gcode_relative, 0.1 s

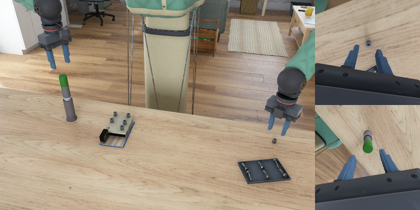R 557 -266 266, 0 0 -100, 94 -34 0, 56. L 508 566 64, -1 1 -100, 50 87 0, 40. Base. Camera 1413 334 721, -81 -21 -55, -24 97 0

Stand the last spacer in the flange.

T2 G91 G1 X-0.2 Y1.1 Z-0.5
